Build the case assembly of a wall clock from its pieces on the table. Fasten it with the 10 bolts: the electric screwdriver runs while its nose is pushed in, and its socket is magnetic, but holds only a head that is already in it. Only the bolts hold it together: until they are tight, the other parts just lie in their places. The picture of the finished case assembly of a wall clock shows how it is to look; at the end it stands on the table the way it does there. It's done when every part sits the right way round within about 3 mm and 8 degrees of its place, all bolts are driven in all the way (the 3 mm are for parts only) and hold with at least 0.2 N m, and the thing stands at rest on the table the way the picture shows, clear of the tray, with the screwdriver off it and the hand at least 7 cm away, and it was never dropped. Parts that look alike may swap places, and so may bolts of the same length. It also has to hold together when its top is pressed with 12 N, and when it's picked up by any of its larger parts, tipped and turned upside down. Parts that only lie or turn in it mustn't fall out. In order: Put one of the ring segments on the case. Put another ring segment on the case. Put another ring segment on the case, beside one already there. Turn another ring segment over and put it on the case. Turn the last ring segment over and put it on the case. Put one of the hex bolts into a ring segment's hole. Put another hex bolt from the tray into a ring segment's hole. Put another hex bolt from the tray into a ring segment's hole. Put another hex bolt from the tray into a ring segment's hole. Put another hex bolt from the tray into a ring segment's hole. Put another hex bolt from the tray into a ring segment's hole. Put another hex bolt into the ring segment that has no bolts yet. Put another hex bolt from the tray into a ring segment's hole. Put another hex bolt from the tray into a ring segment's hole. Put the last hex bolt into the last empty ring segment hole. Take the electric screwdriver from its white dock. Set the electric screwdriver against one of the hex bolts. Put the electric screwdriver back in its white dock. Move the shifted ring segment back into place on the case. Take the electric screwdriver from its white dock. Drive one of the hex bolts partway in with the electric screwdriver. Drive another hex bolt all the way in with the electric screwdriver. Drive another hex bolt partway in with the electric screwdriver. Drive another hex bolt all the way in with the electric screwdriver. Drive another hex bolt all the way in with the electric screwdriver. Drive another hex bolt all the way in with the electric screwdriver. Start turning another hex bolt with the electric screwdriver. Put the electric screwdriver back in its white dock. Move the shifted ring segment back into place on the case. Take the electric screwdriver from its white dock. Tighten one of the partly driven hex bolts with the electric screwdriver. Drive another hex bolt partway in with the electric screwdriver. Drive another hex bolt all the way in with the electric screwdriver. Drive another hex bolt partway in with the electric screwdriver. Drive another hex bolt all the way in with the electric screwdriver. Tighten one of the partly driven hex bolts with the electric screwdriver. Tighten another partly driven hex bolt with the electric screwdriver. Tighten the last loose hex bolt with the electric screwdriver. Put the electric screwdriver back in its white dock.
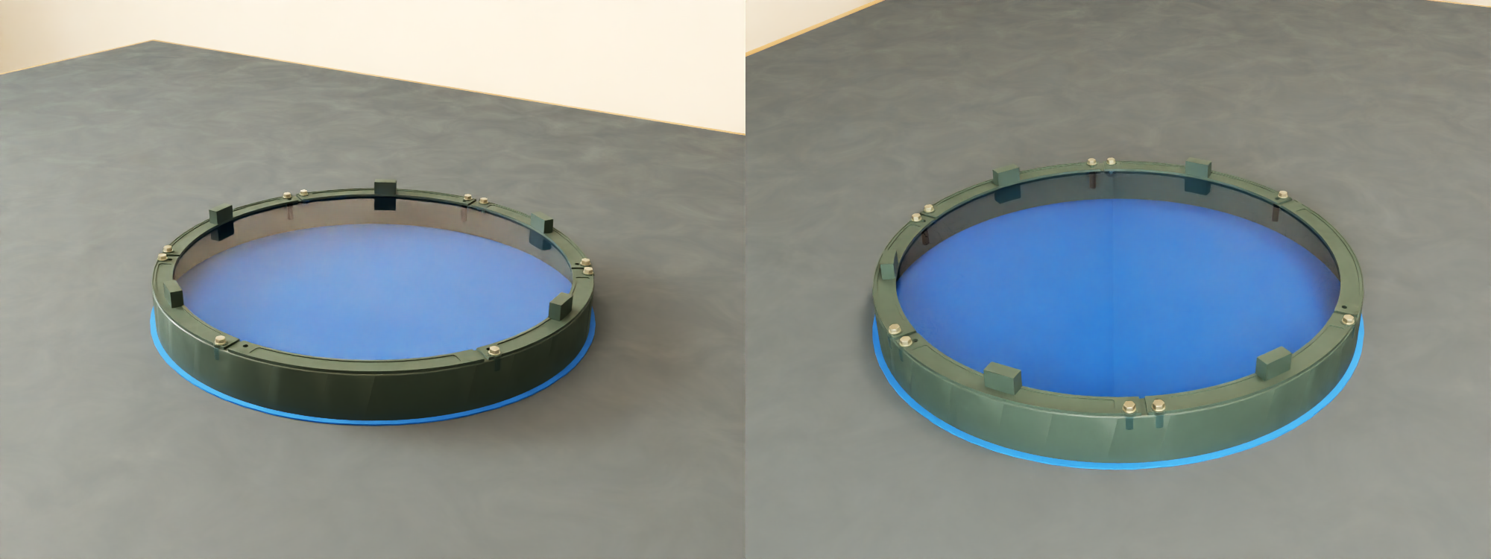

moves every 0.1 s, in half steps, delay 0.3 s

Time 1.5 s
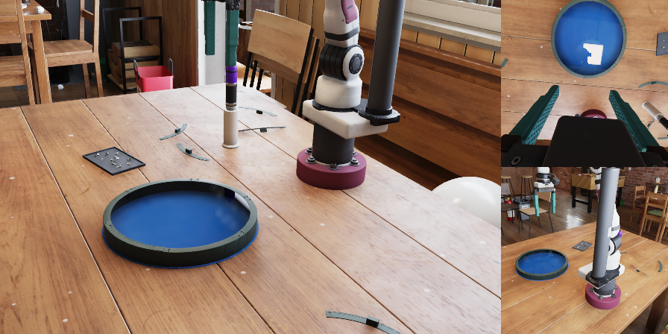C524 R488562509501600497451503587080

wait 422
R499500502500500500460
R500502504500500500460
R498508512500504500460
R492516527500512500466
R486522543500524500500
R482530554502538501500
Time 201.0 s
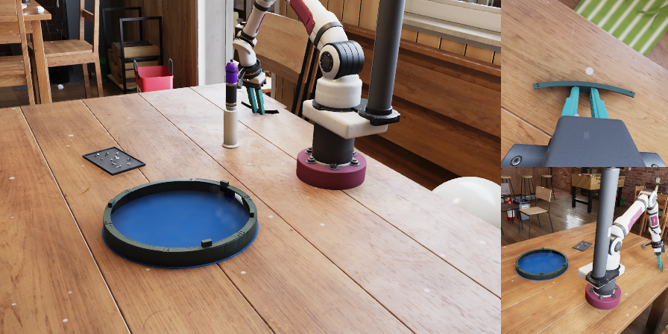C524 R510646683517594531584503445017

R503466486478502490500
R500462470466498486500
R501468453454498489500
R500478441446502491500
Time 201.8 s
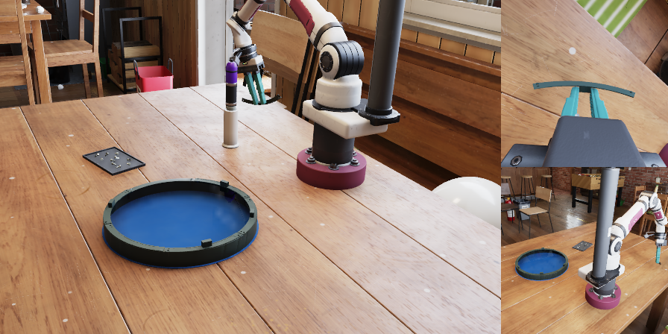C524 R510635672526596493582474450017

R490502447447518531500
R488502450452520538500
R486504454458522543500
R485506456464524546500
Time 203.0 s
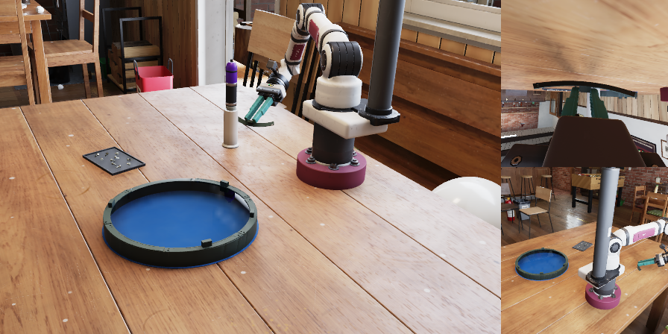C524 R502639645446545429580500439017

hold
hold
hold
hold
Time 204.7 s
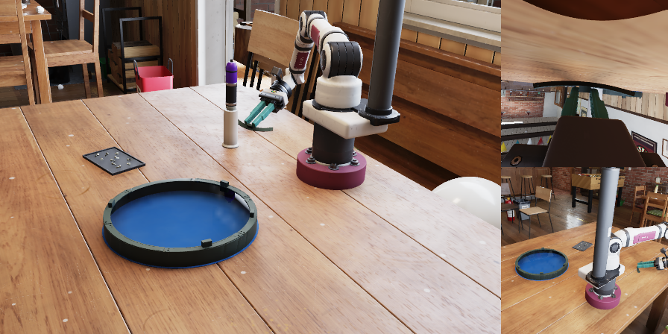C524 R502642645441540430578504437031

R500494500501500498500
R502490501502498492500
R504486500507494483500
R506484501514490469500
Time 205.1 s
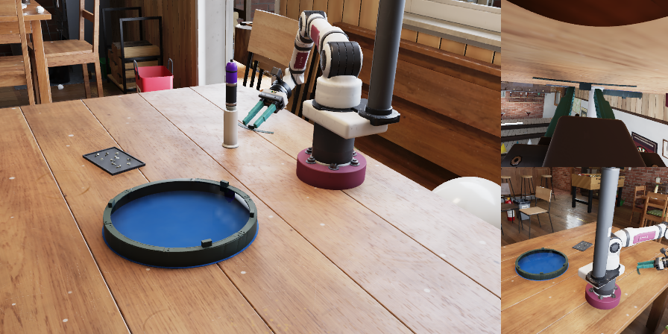C524 R502641645441541430578504437030

R508482502520486459500
R509482505526486452500
R511484506533486452500
R509484505538486455500
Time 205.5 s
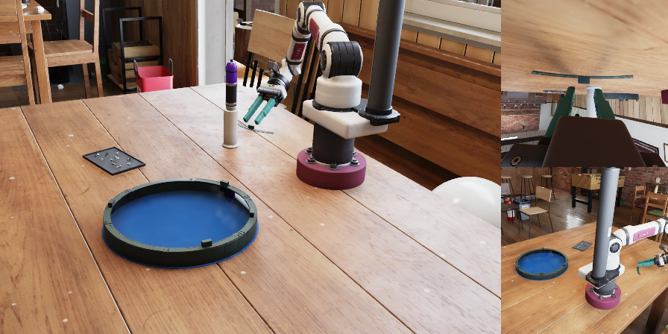C524 R502639645450552431580497440030

R506482506544488460500
R503482504549492468500
R499484502553494474500
R492490498551496485500
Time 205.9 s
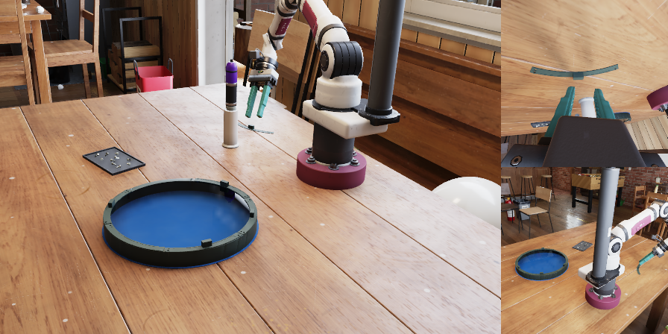C524 R505636646479579443582482445030

R488498496548498492500
R491508500540500497500
R495516504533502502500
R498516504520502504500
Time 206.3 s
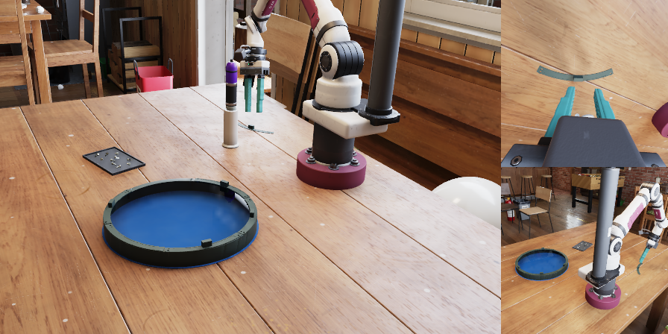C524 R504634647499598481581490443030

R500514500510502503500
R500510500
R499506502502500501500
hold
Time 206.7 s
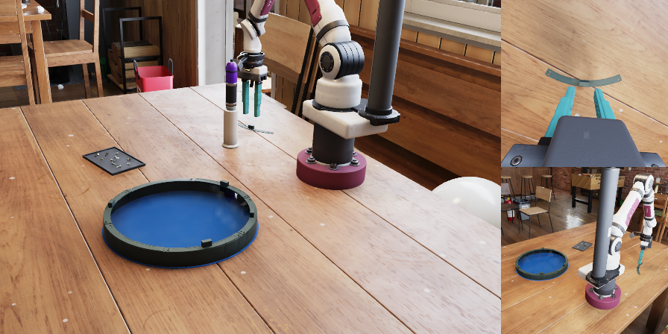C524 R503636647498600501581502441030

hold
hold
hold
hold
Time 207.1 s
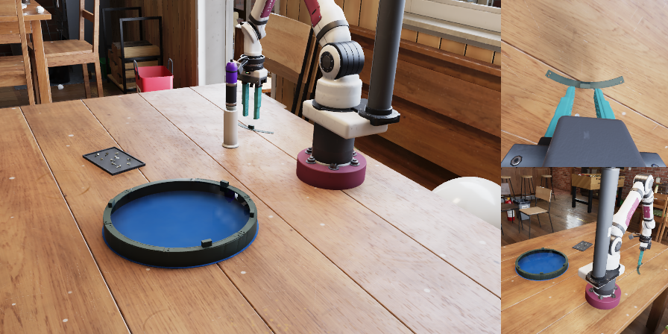C524 R503638647497600503581504441030

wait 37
R500502500
R501506498
R503516499
R501532498500498500500
R501536498
R501528498
R503518499
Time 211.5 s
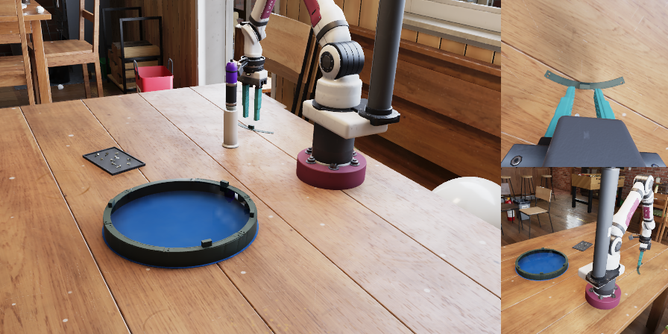C524 R503639647497600503581504441030

R501510498
hold
R500500500
R500500500500500500484
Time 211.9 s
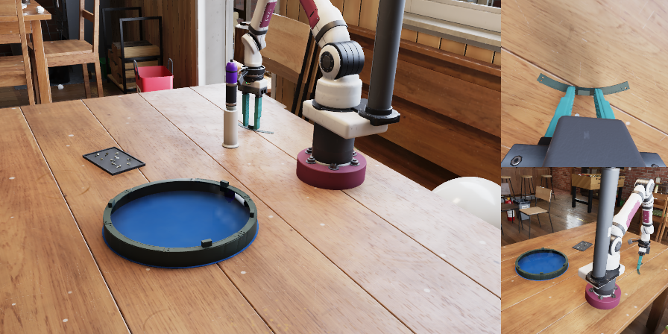C524 R503646647497600503581504442030

hold
hold
hold
hold
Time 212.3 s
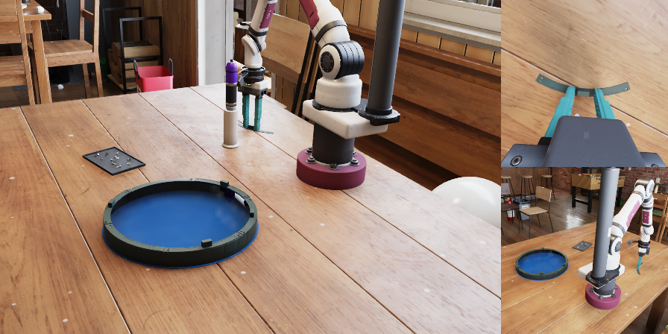C524 R503646647497600503581504442023

R500500500500500500495
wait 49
R499496502
R501492503
R500480504500498500500
R496464507500492500500
R484454521500482500500
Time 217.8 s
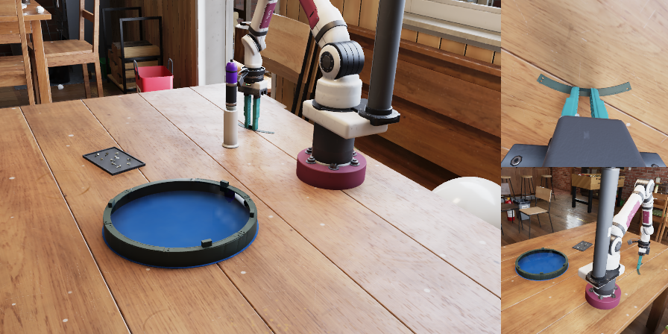C524 R503646647497600503581504442017

R468452542498472499500
R453460550498466499500
R438470544500462500500
R428480525502458501500
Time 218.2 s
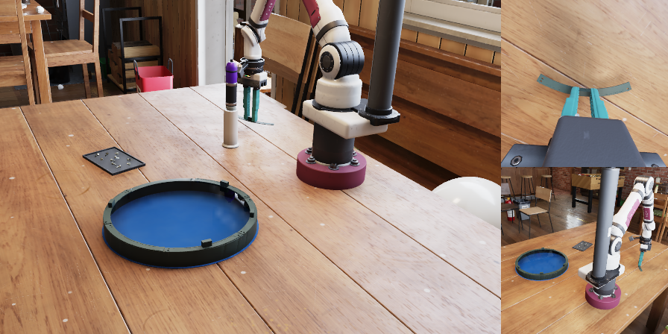C524 R502639649497600503585504447017

R419488502502454501500
R417492485501450503500
R423492474501446503500
R429494468499446502500
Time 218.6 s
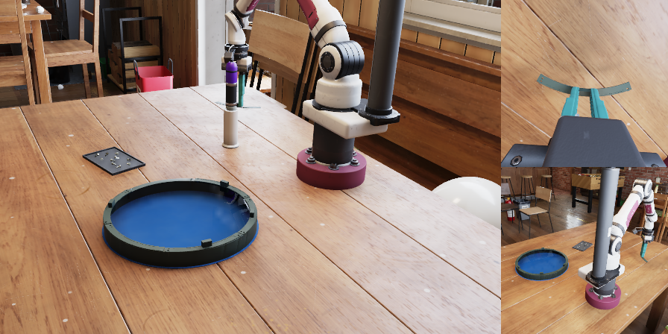C524 R490632657498600501596502472017

R431496463499446502500
R432498461499444502500
R435500460499444502500
R437498457499444502500
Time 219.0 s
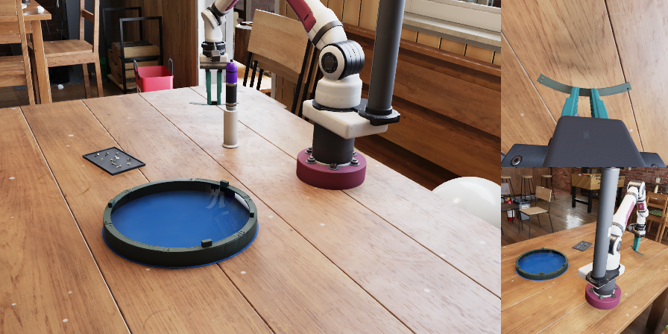C524 R474630653498600500599502511017

R440498456499444502500
R444498452499444502500
R451496448499444502500
R457496445499444502500
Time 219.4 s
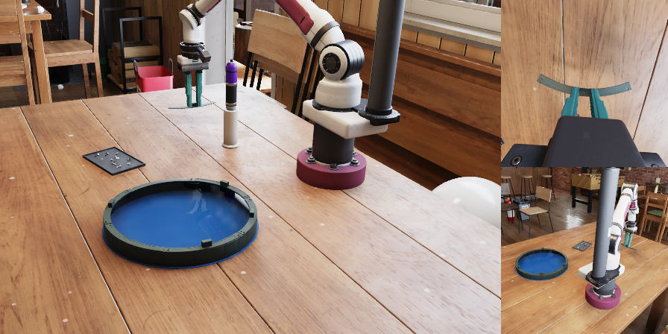C524 R460630644498600499586503550017

R462498441499444502500
R467498435500444500500
R475498432500444500500
R482496431500444500500
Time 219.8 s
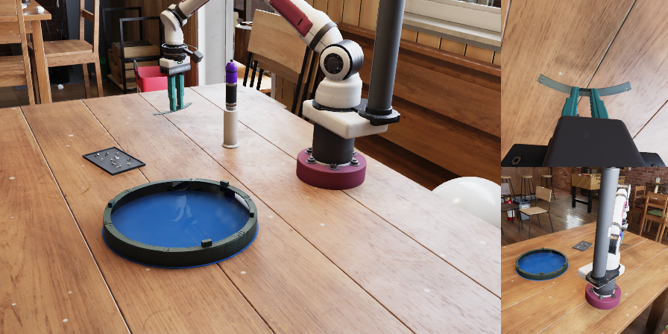C524 R449629633498600498558503581017

R488496430497444501500
R496498427498444499500
R500500428498444499500
R505500428498444499500
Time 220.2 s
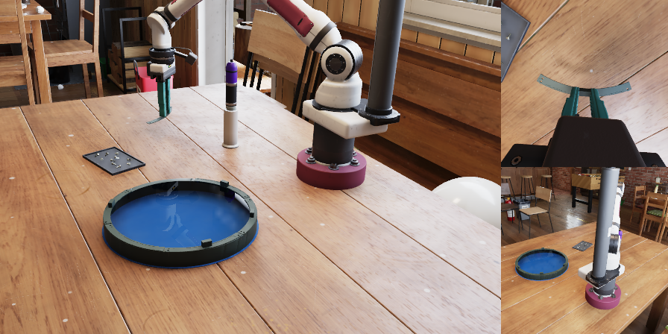C524 R444628617499600498514502599017

R507498429498444499500
R509498428498446499500
R512498427498446499500
R513500425498444499500
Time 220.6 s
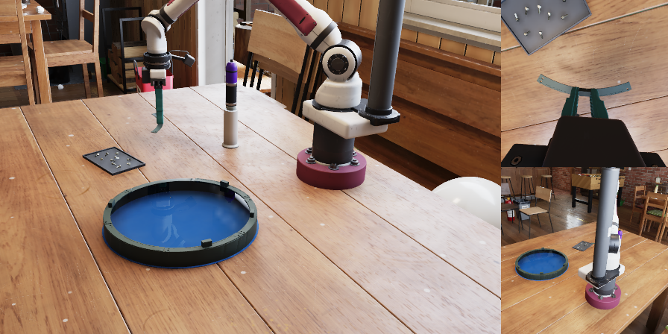C524 R444628604501600497478503597017

R512500427498444499500
R511500429498444499500
R512498427498444499500
R512500427498444499500
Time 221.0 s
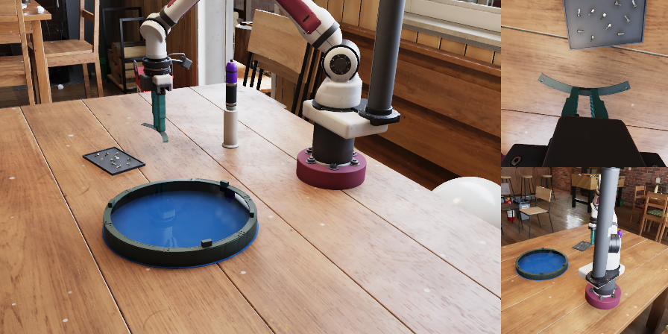C524 R446628588502600498440503580017

R510500426497446501500
R513502425497446501500
R515502426498444499500
R515502426498444499500
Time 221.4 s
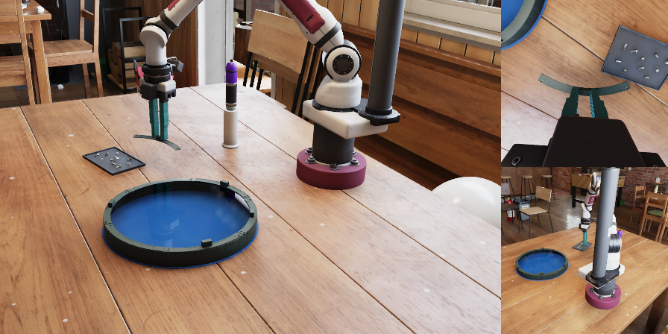C524 R448628573504600499412503548017

R513500425498446499500
R514500423498446499500
R513500421498448499500
R513502425497454501500
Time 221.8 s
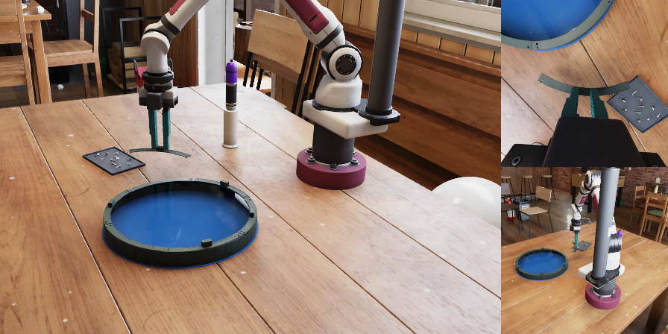C524 R451628557504600500400504508017

R513506430497460501500
R510510444498470499500
R507512465500482500500
R504512484499492502500
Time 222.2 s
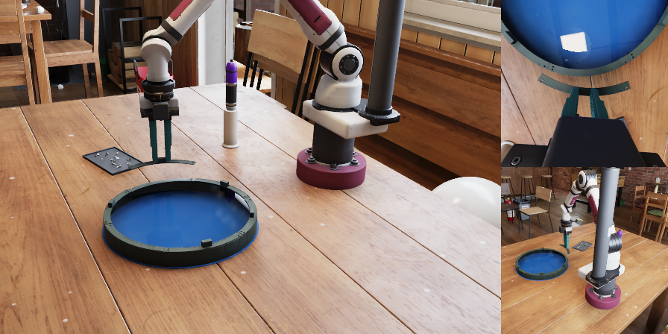C524 R453628541504600502405504470017

R501510494
R499506497498498499500
hold
hold
